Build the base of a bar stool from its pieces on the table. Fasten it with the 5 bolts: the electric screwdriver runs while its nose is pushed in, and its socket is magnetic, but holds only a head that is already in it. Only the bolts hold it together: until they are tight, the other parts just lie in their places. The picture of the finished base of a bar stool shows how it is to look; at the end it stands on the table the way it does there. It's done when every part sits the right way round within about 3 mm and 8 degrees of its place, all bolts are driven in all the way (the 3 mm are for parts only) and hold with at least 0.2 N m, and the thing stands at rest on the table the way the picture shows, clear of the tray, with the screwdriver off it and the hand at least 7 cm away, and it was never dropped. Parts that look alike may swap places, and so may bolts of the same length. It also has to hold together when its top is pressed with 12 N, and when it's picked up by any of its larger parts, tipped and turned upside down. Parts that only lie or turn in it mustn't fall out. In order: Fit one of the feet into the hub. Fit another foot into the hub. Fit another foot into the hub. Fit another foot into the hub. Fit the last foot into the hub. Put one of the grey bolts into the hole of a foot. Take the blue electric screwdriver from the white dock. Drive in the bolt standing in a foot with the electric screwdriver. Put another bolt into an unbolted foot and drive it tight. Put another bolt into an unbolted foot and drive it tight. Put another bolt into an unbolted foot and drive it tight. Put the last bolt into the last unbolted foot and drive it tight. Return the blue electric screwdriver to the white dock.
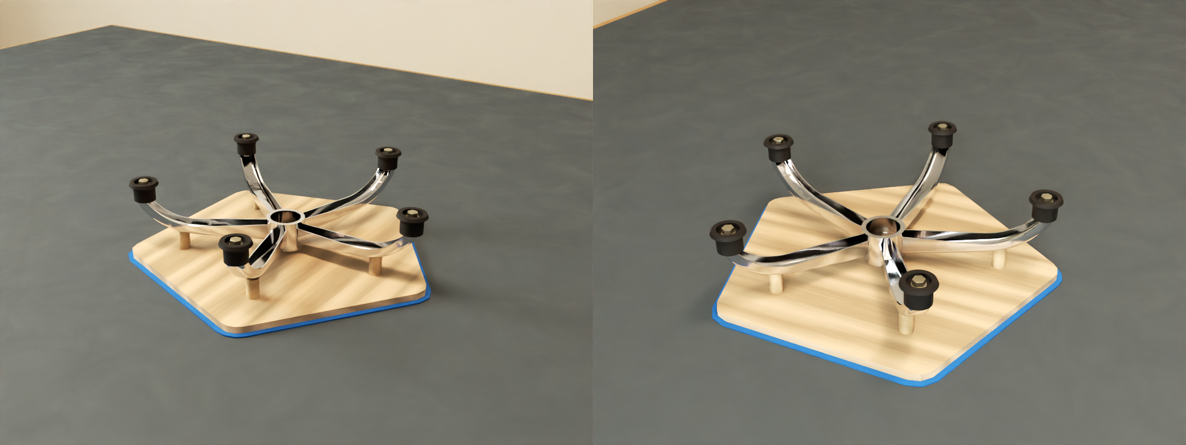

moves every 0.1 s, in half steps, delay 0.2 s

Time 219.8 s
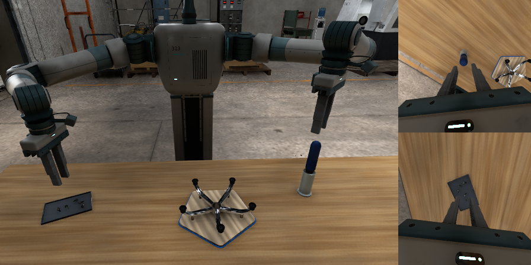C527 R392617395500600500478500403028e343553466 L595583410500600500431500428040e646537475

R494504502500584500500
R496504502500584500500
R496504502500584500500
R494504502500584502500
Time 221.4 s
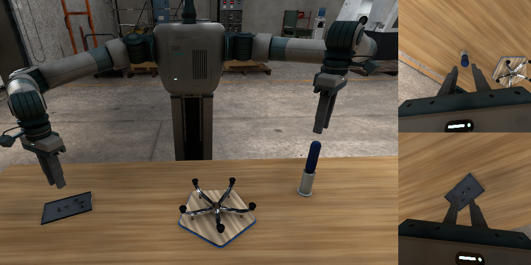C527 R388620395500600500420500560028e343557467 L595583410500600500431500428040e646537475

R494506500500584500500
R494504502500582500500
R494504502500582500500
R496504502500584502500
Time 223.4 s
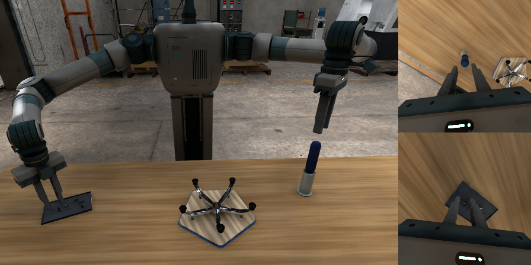C527 R381641394500600500559500581028e344567471 L595583410500600500431500428040e646537475

hold
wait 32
R500498502500500500486
R500500502500504500500
R502504502500510500500
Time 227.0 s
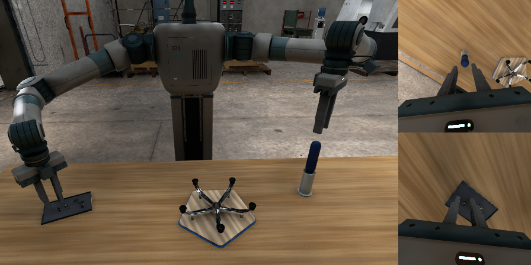C527 R381641394500600500559500581024e344567471 L595583410500600500431500428040e646537475

R502510502500512500500
R502512502
R500514502
R500514504
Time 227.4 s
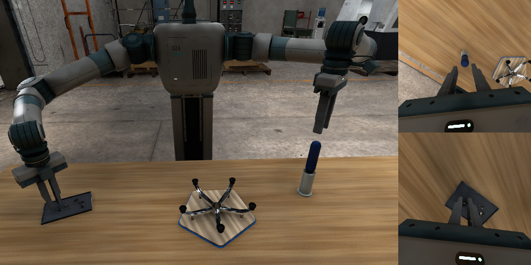C527 R381643394500600500563500577014e344567471 L595583410500600500431500428040e646537475

R500512504
R502512504
R502508502
R500498502
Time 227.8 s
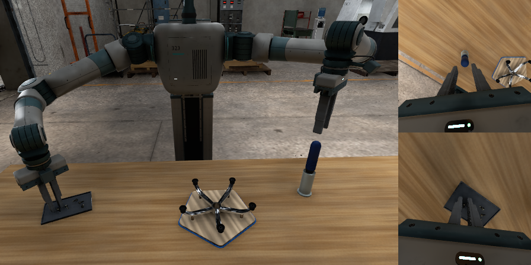C527 R381645395500600500564500577014e344568471 L595583410500600500431500428040e646537475

hold
hold
hold
hold
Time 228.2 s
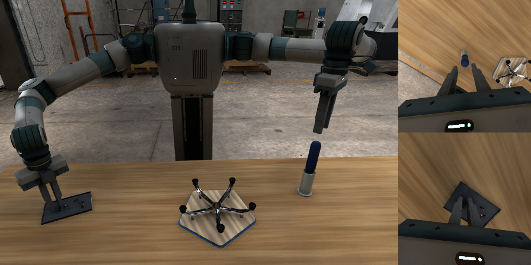C527 R381645395500600500564500577014e344568471 L595583410500600500431500428040e646537475

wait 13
R502498502500500500486
hold
hold
hold
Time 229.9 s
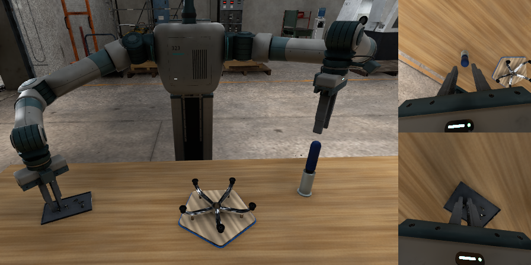C527 R381645395500600500564500577009e344568471 L595583410500600500431500428040e646537475

R502492500
R506472500500496498500
R512446498498488496500
R520412498498480494500
R530394496496468490500
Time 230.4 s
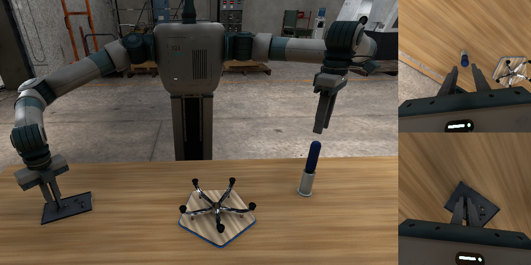C527 R382643394501600500563500578009e344567471 L595583410500600500431500428040e646537475

R548398495494452484500
R564422493492438478500
R576454489488428476500
R580476487486426474500
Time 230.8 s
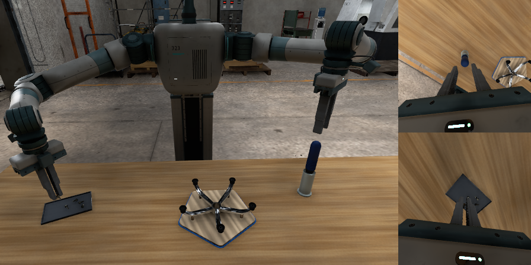C527 R387627393507600498546499589009e343562470 L595583410500600500431500428040e646537475

R580488489482424474500
R580490491478426474500
R580492493474426476500
R578492493470428476500
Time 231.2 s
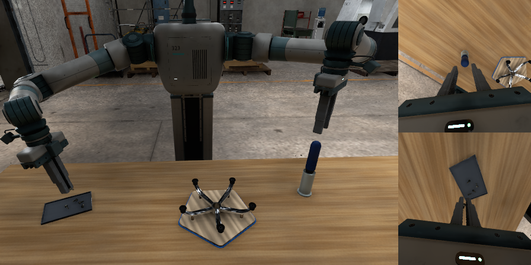C527 R400623391522597497505502600009e345564468 L595583410500600500431500428040e646537475

R578492489468428478500
R576492487466430478500
R576492489464430478500
R576492489462432478500
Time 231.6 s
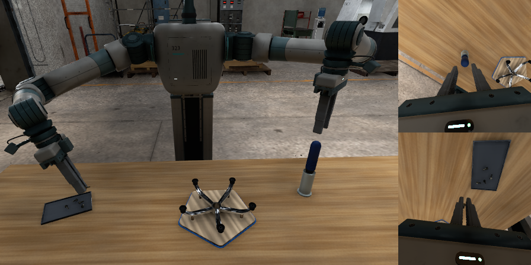C527 R413622389537593494465520592009e346567467 L595583410500600500431500428040e646537475

R578492489458434477500
R580492489456434477500
R580494491452436479500
R578492491450438479500
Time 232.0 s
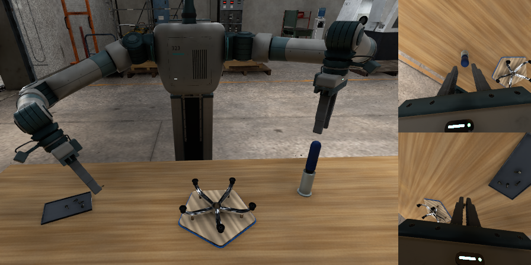C527 R426621387551586492438543565009e349572466 L595583410500600500431500428040e646537475

R578492491448440479500
R578488489446442479500
R576490489442444481500
R576490489440446481500
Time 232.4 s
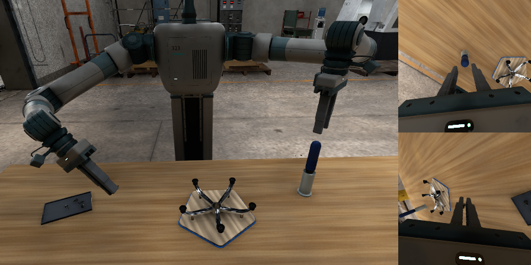C527 R439620385564576490428564525009e353578465 L595583410500600500431500428040e646537475

R574490491438448481500
R574488491438450481500
R574486489436454481500
R576488489434456483500
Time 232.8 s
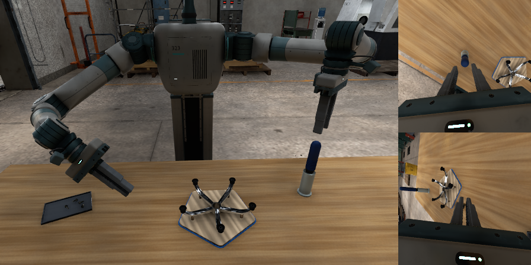C527 R453618383576563488436572474009e358585464 L595583410500600500431500428040e646537475

R576488491430458483500
R576488493430460483500
R574488493428464483500
R572488493428466483500
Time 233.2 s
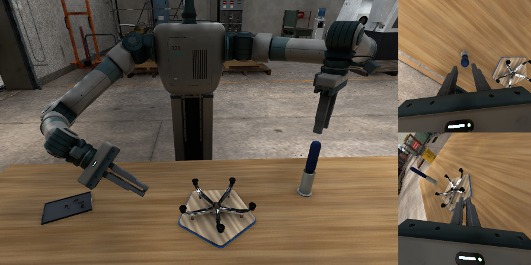C527 R464616381584552486451562439009e365593463 L595583410500600500431500428040e646537475

R568492491432470485500
R562496491436476487500
R554504491446480489500
R548512493454486489500
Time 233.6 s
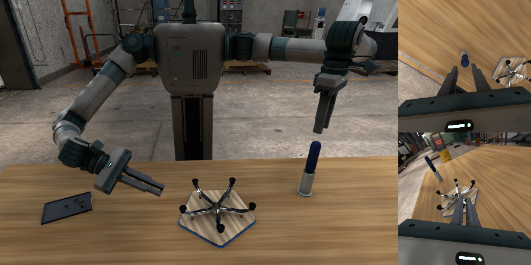C527 R478615379592537485473532409009e374602463 L595583410500600500431500428040e646537475

R546518493460488492500
R546526497464490492500
R540524496470492494500
R530520498478496496500
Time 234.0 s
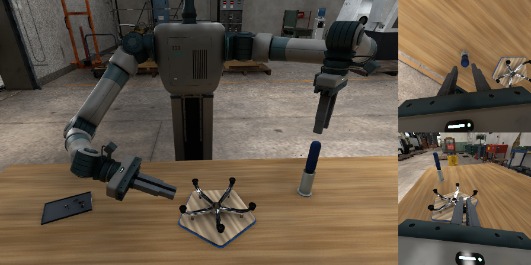C527 R485617378594529485481512403009e382609463 L595583410500600500431500428040e646537475

R518510500
R508504502494500500500
hold
hold
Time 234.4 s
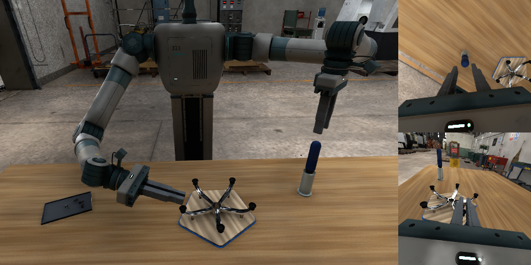C527 R490620378596525484483501401009e387612464 L595583410500600500431500428040e646537475

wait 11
R498500502
R496504502
R496510502
R496514502
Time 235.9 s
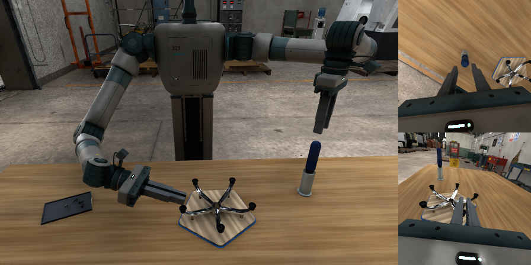C527 R490621378595525484483500401009e387612464 L595583410500600500431500428040e646537475

R498514502
R498512502
R498510502
R498508502
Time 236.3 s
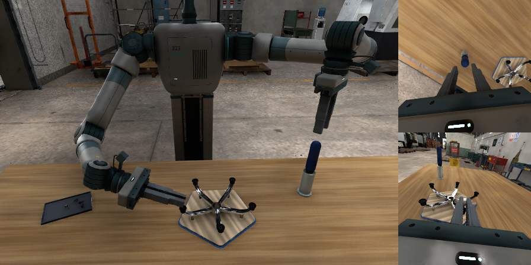C527 R490623378595525484483500401009e387613465 L595583410500600500431500428040e646537475

R498508502
R500506502
R500504502
R500504502
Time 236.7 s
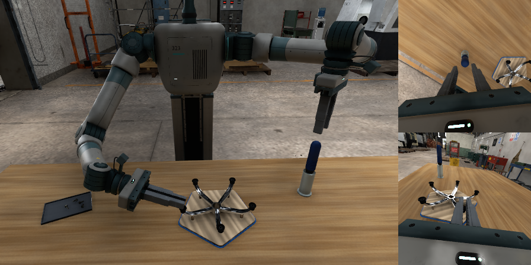C527 R490625378596525484483500401009e388613465 L595583410500600500431500428040e646537475

hold
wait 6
R500500502
R500492502
R500484502
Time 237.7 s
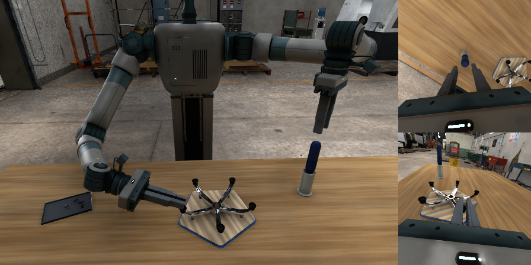C527 R490625378596525484483500401009e388614465 L595583410500600500431500428040e646537475

R500480502
R498482502
hold
hold
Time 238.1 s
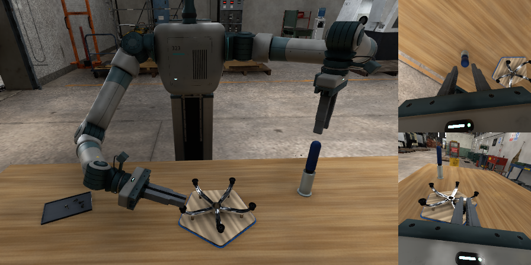C527 R490623378595525484483500401009e387613464 L595583410500600500431500428040e646537475

R498496502
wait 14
R500502502
R500506504
R500510504
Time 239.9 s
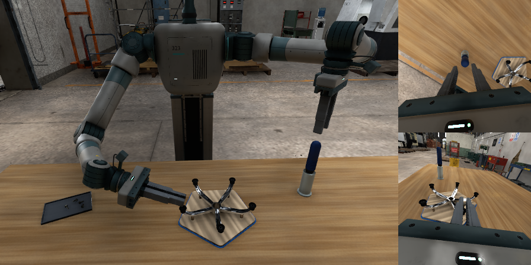C527 R490622378595525484483500401009e387613464 L595583410500600500431500428040e646537475

R500510504
R498508502
R498508502
R498506502
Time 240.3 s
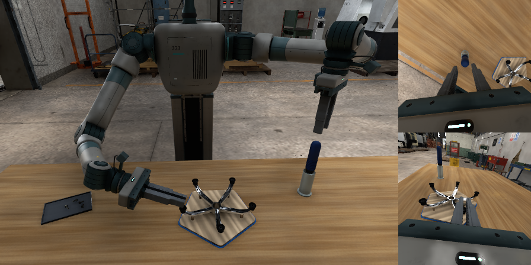C527 R490624378595525484483500401009e387613465 L595583410500600500431500428040e646537475

R498506502
R498504502
hold
R500500502
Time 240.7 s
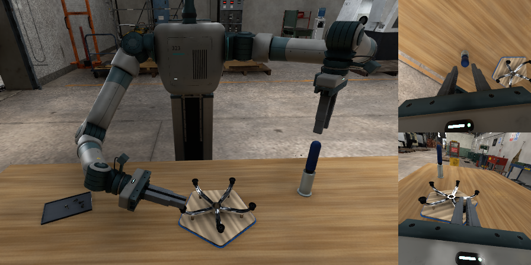C527 R490625378595525484483500401009e388614465 L595583410500600500431500428040e646537475

hold
hold
hold
hold
hold
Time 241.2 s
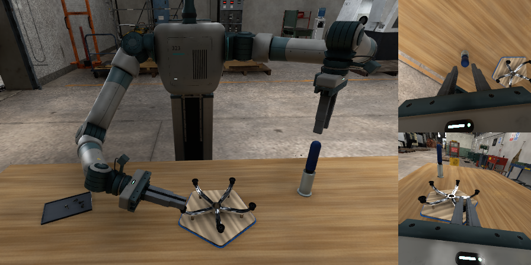C527 R490625378595525484483500401009e388614465 L595583410500600500431500428040e646537475

hold
R498500502
R498502502
R498504502500498500514
R498502502500498500507
hold
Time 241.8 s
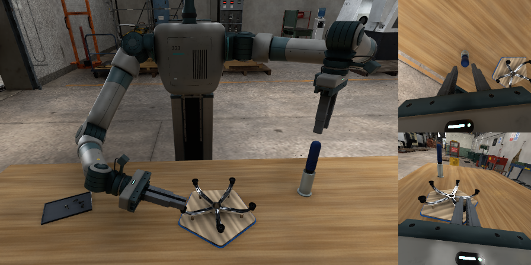C527 R490626378596525484484500401023e388614465 L595583410500600500431500428040e646537475

hold
R496498504
R492498504
R488500506
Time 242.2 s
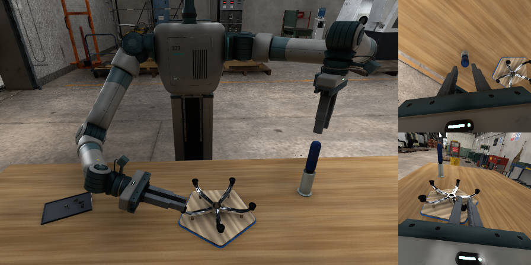C527 R490626378596525485484500401016e388614465 L595583410500600500431500428040e646537475

R490504504
R494508504
R498512502
hold
